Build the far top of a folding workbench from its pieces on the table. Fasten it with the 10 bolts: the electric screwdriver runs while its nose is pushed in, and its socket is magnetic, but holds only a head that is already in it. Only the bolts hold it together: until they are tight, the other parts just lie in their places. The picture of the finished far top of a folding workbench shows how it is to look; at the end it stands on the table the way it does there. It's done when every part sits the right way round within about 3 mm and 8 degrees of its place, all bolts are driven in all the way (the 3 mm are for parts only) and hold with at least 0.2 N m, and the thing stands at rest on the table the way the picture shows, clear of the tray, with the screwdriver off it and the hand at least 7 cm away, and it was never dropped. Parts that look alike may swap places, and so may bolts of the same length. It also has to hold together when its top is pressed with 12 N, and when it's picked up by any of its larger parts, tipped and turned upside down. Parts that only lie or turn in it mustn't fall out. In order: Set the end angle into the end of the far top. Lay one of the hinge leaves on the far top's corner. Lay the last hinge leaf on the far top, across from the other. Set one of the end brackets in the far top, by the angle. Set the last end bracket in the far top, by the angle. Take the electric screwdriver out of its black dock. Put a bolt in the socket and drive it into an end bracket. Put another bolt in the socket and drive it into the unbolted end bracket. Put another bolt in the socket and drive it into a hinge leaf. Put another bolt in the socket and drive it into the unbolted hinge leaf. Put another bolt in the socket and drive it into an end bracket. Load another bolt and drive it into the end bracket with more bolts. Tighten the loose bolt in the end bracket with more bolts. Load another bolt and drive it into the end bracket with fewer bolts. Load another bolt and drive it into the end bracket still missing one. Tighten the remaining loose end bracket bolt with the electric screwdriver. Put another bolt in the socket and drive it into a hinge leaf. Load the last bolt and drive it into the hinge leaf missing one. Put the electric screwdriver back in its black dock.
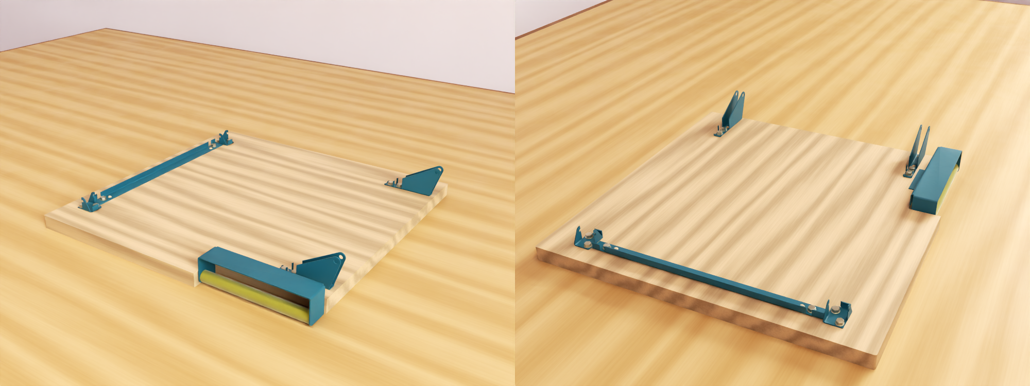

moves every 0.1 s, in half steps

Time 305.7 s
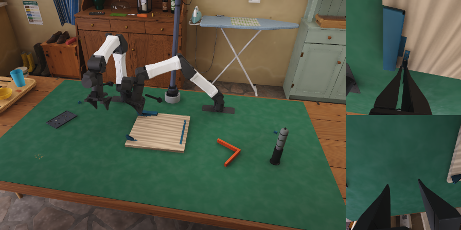C535 R402698547494596471598500481060 L454718564478597508488505401008

L499496494524500497500
L497496495524500497500
L499498496520500498500
hold
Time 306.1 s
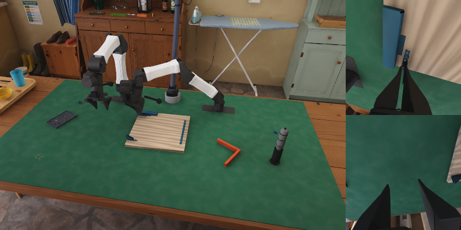C535 R402698547494596471598500481060 L454718563480596520488518402008

L500502500506500499500
hold
hold
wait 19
L502504498500500502500
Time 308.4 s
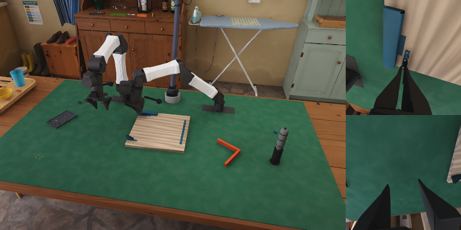C535 R402698547494596471598500481060 L454718563480596521488519402008

L502506498
L503508497
L502504500500500500500
L502504502
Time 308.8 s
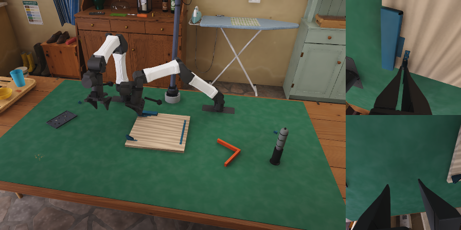C535 R402698547494596471598500481060 L454719563480596521488519402008

L503506505502500500500
L505508511503500497500
L503510516
L502508520
L498512521503502497500
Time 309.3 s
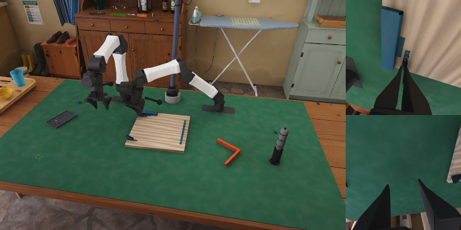C535 R402698547494596471598500481060 L454719564479596521488518402008

L494514520506502499500
L499514513
L508512508505500495500
L514512509501500494500
L518512515496502493500
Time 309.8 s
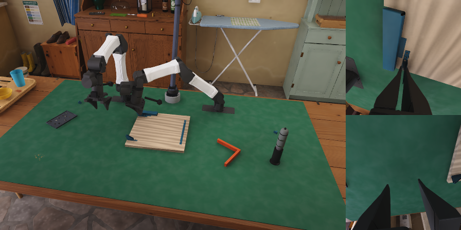C535 R402698547494596471598500481060 L454719564480596521488519402008

L518512515492502493500
L516512515489500494500
L509512514487500497500
L501512514484502500500
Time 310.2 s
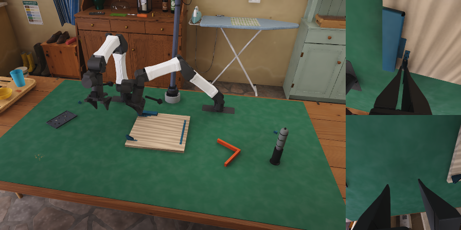C535 R402698547494596471598500481060 L454719565478597512488510401008

L500512510485502499500
L503514505489500498500
L505514503
L507514503497500497500
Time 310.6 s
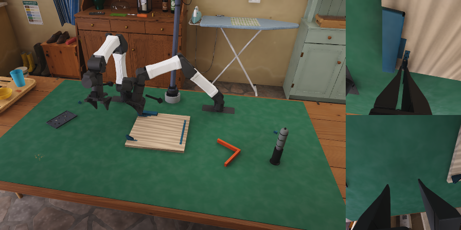C535 R402698547494596471598500481060 L454719564477597505488502401008

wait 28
L505510503
L502502502500500498500
L498494500502500500500
L497494497506500499500
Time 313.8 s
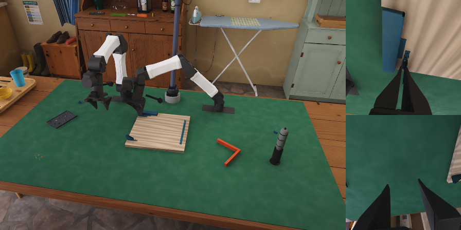C535 R402698547494596471598500481060 L454719564478597504488501401008

L497494497512500499500
L497496497520500498500
L497496495524500497500
L495498495522500497500
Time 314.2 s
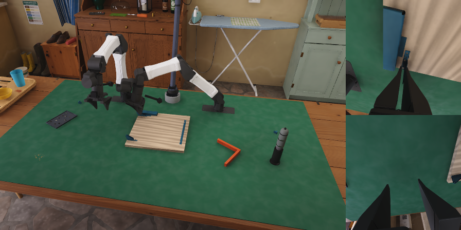C535 R402698547494596471598500481060 L454719564479597513488511401008

L497498497518500498500
hold
hold
hold
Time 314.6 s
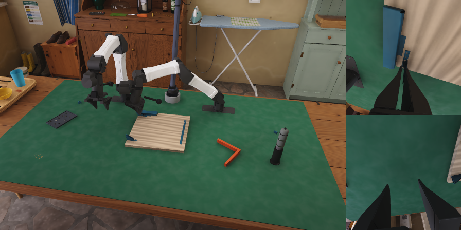C535 R402698547494596471598500481060 L454718563480596520488518402008

L498502498502500500500
hold
hold
hold
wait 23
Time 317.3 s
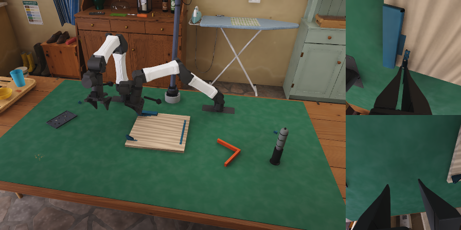C535 R402698547494596471598500481060 L453718563480596521488519402008

L500494500
L500484498
L507468484498504500500
L516454472495510503500
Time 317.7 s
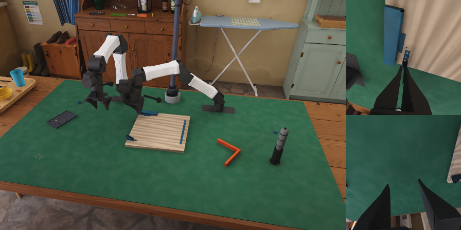C535 R402698547494596471598500481060 L454715562480596520487518402008

L534458450491518504500
L550466430489524505500
L561470415487530505500
L566472410485532505500
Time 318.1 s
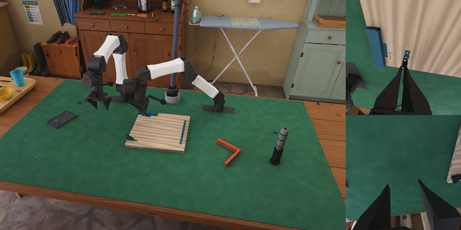C535 R402698547494596471598500481060 L462710550481597517473511404008

L565478412485532507500
L561486421487530505500
L546502439491524504500
L530520459494516501500
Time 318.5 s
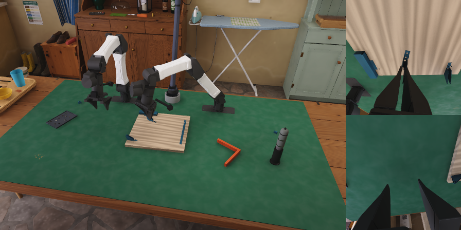C535 R402698547494596471598500481060 L471709537481597513457504410008

L519536475496510501500
L510542488
L502536500
L497526505
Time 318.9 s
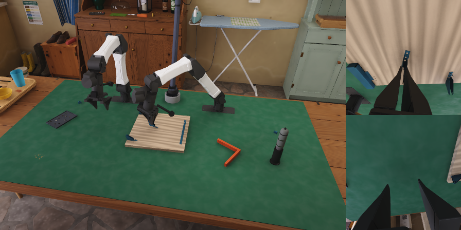C535 R402698547494596471598500481060 L473716536482597513454503411008

hold
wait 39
L498496500
L500500500
L500506500
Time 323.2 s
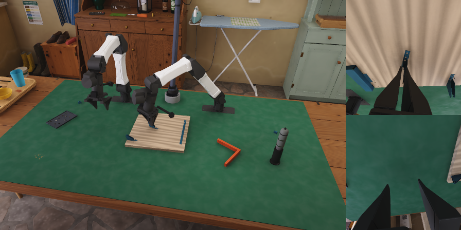C535 R402698547494596471598500481060 L473718536481597513454503411008

L498508502
L498506500
L500506500
L500510500500500500500
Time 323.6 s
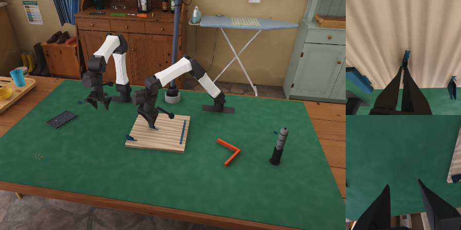C535 R402698547494596471598500481060 L472719536481597513454503411008

L502512502
L501512504
L501514504502500498500
L502516502
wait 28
L502512502
L500504502500500500500
L497500503500500500509
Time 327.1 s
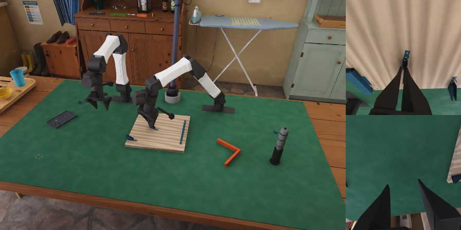C535 R402698547494596471598500481060 L472720536481597513454503411008

hold
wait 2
L498496500
L498490498500500502500
L498482498
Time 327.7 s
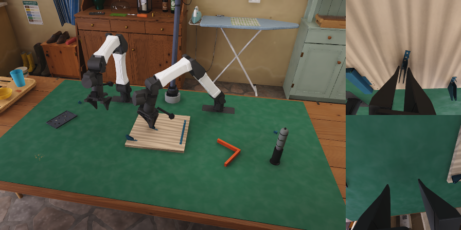C535 R402698547494596471598500481060 L473720536481597513455503411017

L496472501
L496460501
L498452500500500500500
L498450500500500500505
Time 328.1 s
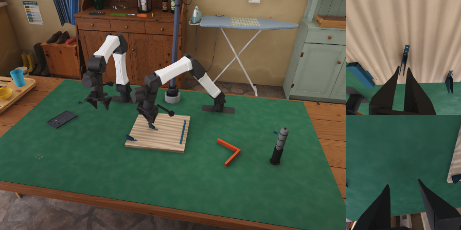C535 R402698547494596471598500481060 L472714536481597513454503411017

L493460508
L490476508
L487496507
L487508505500500498500
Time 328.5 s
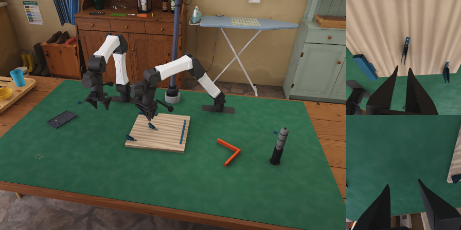C535 R402698547494596471598500481060 L471709537480597513454503411022

hold
L496506501500500498503
hold
L497500503500500500496
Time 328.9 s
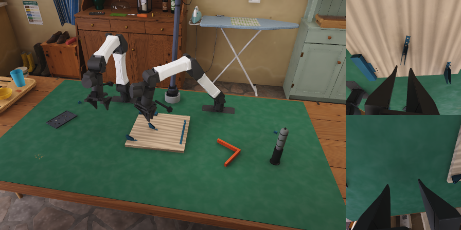C535 R402698547494596471598500481060 L470710537481597513454503411025

hold
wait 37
L498504500
L500508500
L498516502
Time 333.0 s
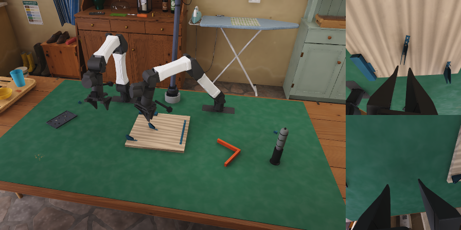C535 R402698547494596471598500481060 L470710537481597513454502411021

L501532504500502500500
L504540501
L503536503
L501524504
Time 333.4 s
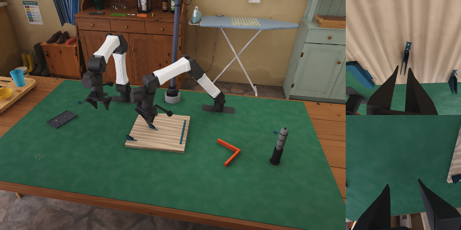C535 R402698547494596471598500481060 L470717538481597513454503411021

L500512500
L500506500
hold
hold
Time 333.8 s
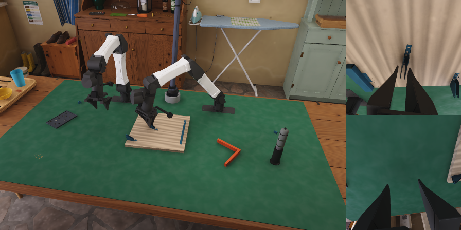C535 R402698547494596471598500481060 L470719537481597513454503411021

L498494500498502502486
hold
hold
hold
hold
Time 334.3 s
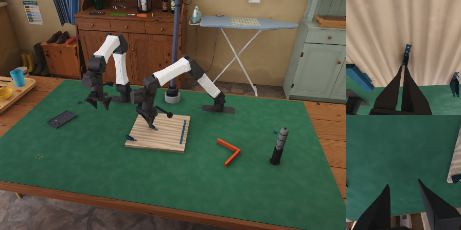C535 R402698547494596471598500481060 L470719537481597513453503412008

L498490500500500502497
L498478498
L496462501
L496448499500502500500
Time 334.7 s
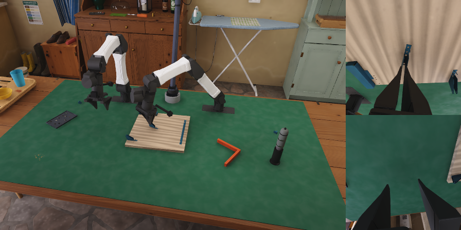C535 R402698547494596471598500481060 L470715537481597513454503411008

L493444506500498500500
L487446517502494500500
L475464534503486497500
L459486556507478496500
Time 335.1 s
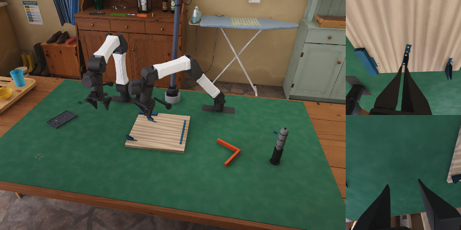C535 R402698547494596471598500481060 L467707541481597514458504409008

L447506575509472496500
L441516587509468496500
L437520587507466496500
L439520587507466496500
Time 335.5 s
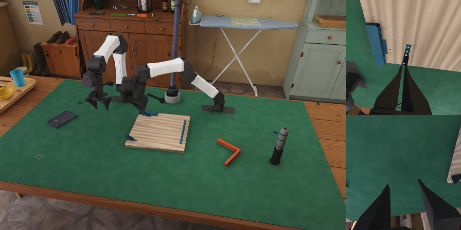C535 R402698547494596471598500481060 L457709555480597515476510403008

L448526573507472496500
L463536555505480497500
L477536534503488497500
L487524517500494502500
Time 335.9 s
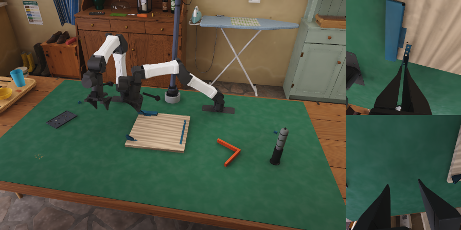C535 R402698547494596471598500481060 L451714564479597516487513402008

hold
L500510502
hold
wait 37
L500502500
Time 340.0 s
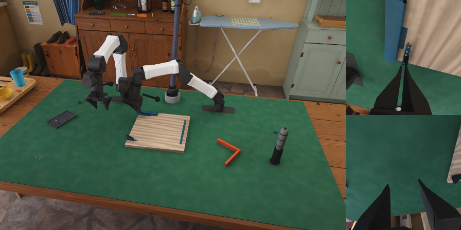C535 R402698547494596471598500481060 L451715564479597516488513402008

L500508500500498500500
L500512502
L498510502
L498506500
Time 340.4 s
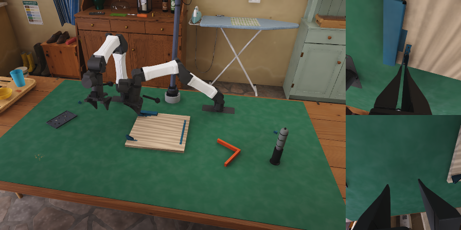C535 R402698547494596471598500481060 L451718564480597516488514402008

L498502500
L500504500500500500500
L501508506502500498500
L501508512503500497500
L499510515
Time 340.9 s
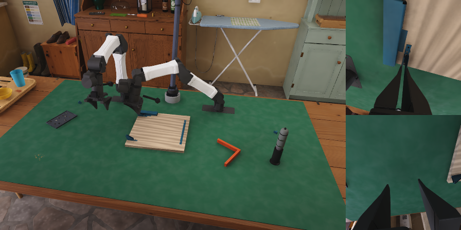C535 R402698547494596471598500481060 L451718565480597516488514402008

L498510517504500499500
L495512515
L495514513
L502512508503500497500
L508512507
L513512512501500494500
L516514515496502493500
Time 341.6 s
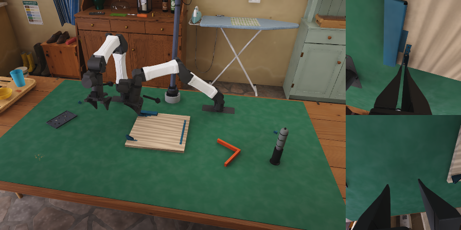C535 R402698547494596471598500481060 L452718565479597515489513402008

L511512514493500495500
L507512515491500498500
L501512514490500500500
L497512513492502500500
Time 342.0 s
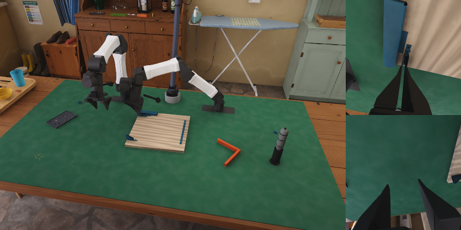C535 R402698547494596471598500481060 L451718565478597508488506401008

L497512507492500500500
L499512504
L500512502498500498500
L501512504
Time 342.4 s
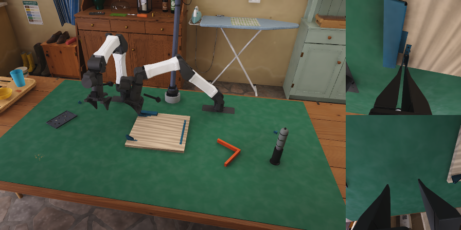C535 R402698547494596471598500481060 L451718565478597504488502401008

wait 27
L500506502
L500498500500500500500
L498494498506500499500
L497494497512500497500
L497494497518500498500
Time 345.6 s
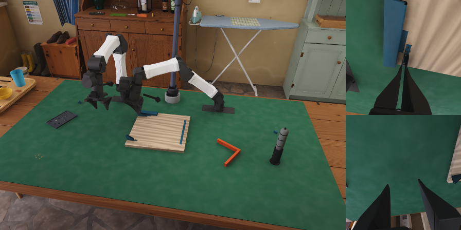C535 R402698547494596471598500481060 L451718564479597508488506401008

L497492495520500500500
hold
L497498497508500500500
hold
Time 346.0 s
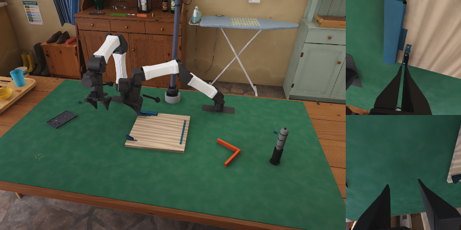C535 R402698547494596471598500481060 L451717564479597516489513402008

hold
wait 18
L498508498
L498512498
hold
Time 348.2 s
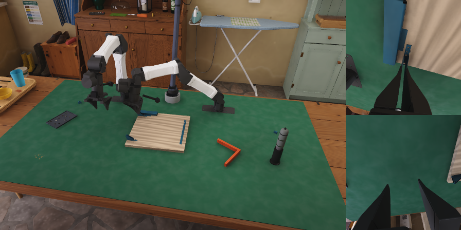C535 R402698547494596471598500481060 L451717564479597516489514402008

L498508498500500502500
L498508502
L501510506500502500500
L502508508502502498500
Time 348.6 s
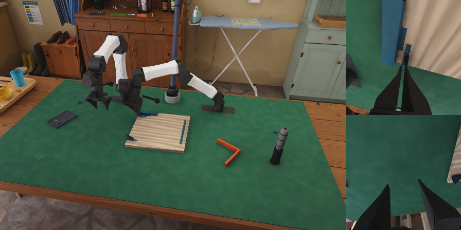C535 R402698547494596471598500481060 L450718564478596515488513402008

L505512511
L505512513503502495500
L504514518
L500516518505502497500
L498518519
L499516515505500497500
L506514511505498495500
L513514512503500493500
L518516515500500492500
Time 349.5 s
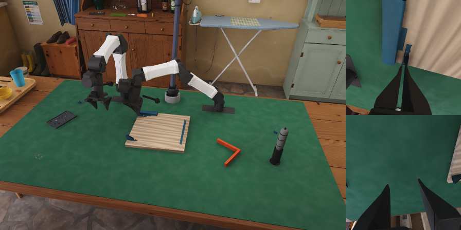C535 R402698547494596471598500481060 L450718564478596515488512401008

L518518517496500491500
L516518519494500493500
L510518518493502495500
L504518518493502497500
